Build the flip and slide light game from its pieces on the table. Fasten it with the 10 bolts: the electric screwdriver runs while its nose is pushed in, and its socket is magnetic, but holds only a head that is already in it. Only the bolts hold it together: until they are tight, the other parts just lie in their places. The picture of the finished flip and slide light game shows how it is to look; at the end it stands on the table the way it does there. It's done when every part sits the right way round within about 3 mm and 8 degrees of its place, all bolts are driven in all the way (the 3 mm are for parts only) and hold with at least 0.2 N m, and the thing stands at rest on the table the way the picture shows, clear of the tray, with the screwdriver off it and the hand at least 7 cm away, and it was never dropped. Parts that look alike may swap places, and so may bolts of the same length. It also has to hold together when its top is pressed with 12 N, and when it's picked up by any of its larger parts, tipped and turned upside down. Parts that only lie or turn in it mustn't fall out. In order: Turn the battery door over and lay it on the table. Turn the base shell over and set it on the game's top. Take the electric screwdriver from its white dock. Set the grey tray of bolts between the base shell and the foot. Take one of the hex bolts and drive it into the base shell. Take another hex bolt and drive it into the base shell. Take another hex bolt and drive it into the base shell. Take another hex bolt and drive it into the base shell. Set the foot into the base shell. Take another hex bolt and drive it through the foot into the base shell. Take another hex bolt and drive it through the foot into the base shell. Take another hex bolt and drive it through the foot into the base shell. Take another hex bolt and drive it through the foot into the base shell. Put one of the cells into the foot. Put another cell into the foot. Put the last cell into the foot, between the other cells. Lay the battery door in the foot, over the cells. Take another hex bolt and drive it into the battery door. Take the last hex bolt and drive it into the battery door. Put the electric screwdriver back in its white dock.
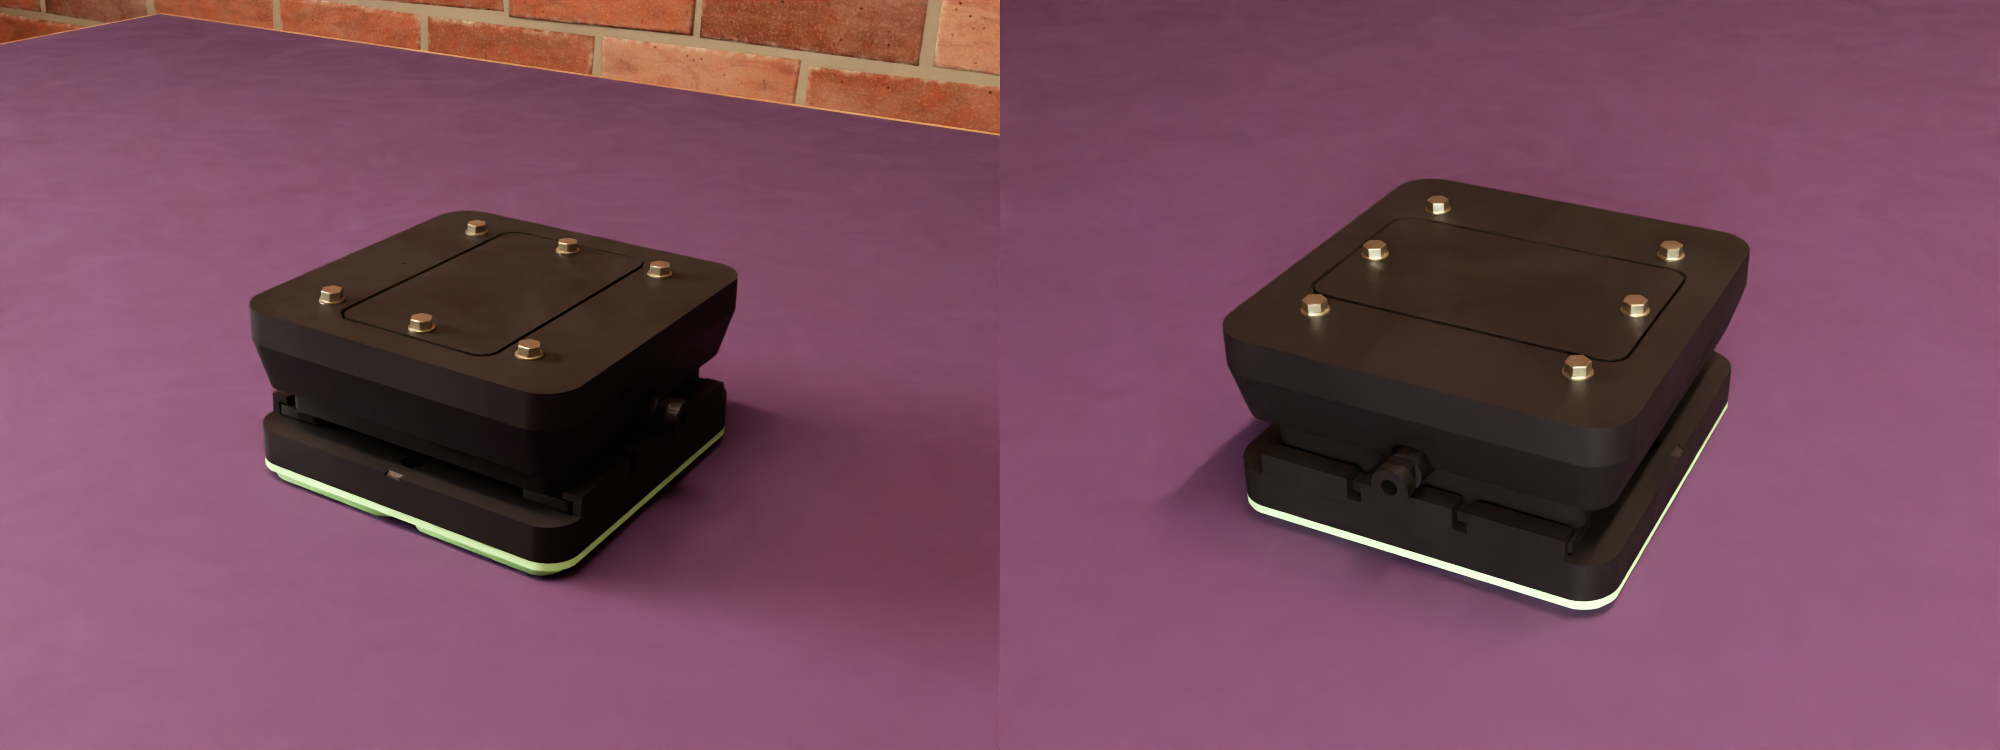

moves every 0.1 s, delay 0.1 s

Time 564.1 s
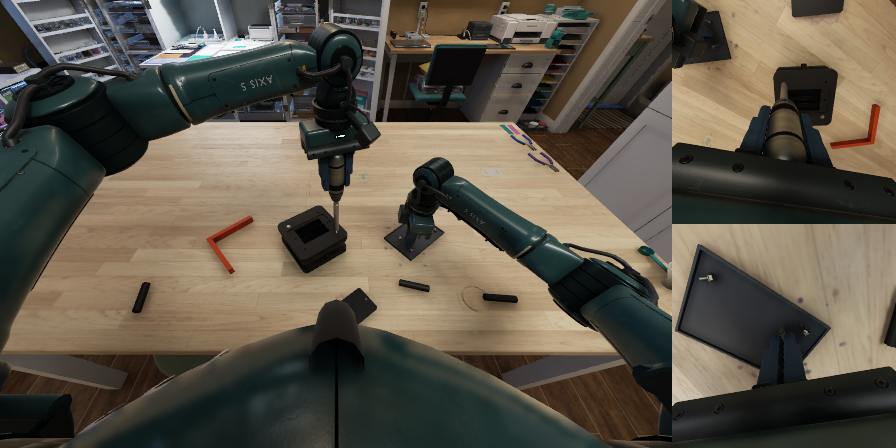C548 R553627348500600499488499401004e597581290 L502577345501600501406501467033e435531314 E500548

R494477501502488505500
R488480502503480509500
R483486503505472512500
R480491503507467514500
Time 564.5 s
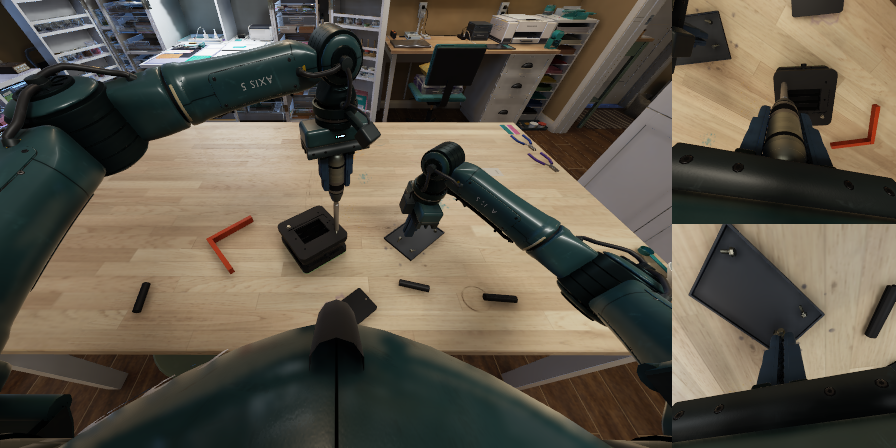C548 R549619349490599502510503400004e599578290 L502577345501600501406501467033e435531314 E500548

R480493503510466515500
R481494503511467515500
R482494504514467514500
R482492505516467514500
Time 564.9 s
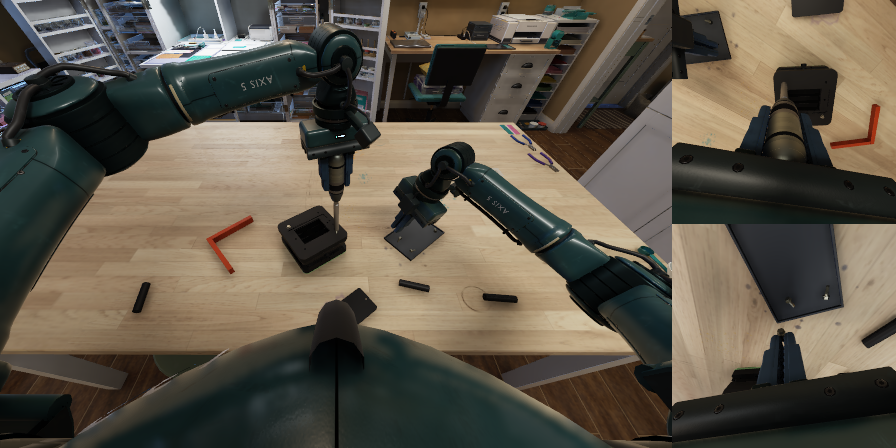C548 R542616350468595506552522417004e601578288 L502577345501600501406501467033e435531314 E500548

R482492505518468514500
R482493505519469513500
R482493504521470512500
R480493504524471513500
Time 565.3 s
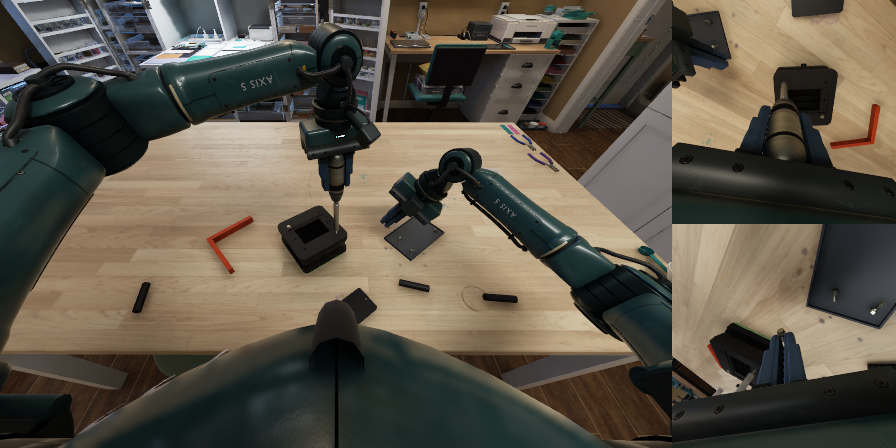C548 R534613353447584510574551457004e603580286 L502577345501600501406501467033e435531314 E500548

R479493504526472513500
R480493504527473512500
R481492504528475512500
R483492504529478511500
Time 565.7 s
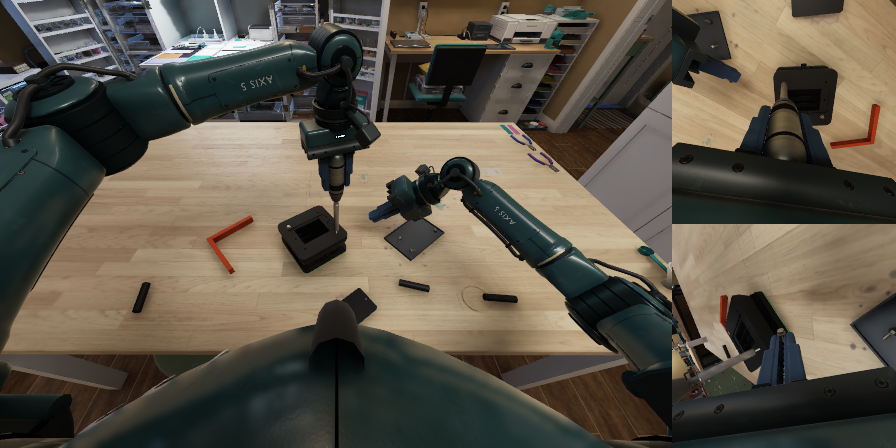C548 R525610356429569514570571510004e602584284 L502577345501600501406501467033e435531314 E500548

R482493503531479511500
R481492503533480511500
R480492503535481511500
R481491503536483511500
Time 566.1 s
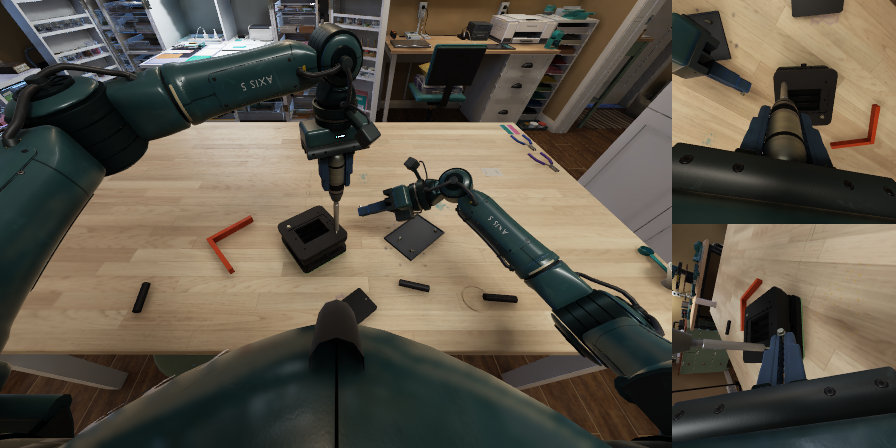C548 R517606358415549517549564560004e598589281 L502577345501600501406501467033e435531314 E500548

R482491504535486510500
R483492504534489510500
R483494503534491509500
R483497503532493509500
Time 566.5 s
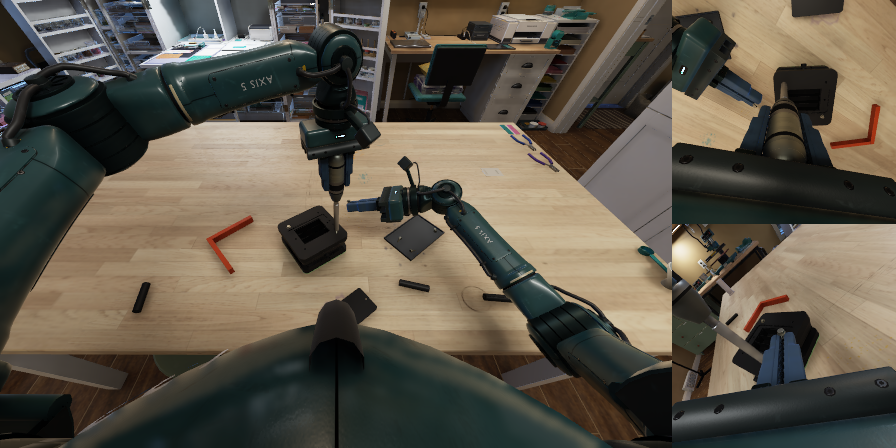C548 R509602359406527519527531591004e591595279 L502577345501600501406501467033e435531314 E500548

R482503503524495507500
R481509503516497504500
R482515504508499502500
R484518504504500501500
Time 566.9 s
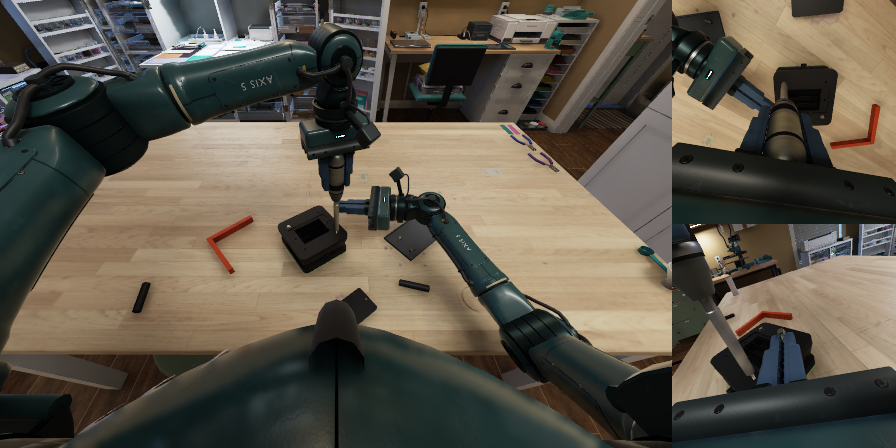C548 R502603360403513519520503598004e582600278 L502577345501600501406501467033e435531314 E500548

R488518503501500500500
R492515502
R496511501
R499508500
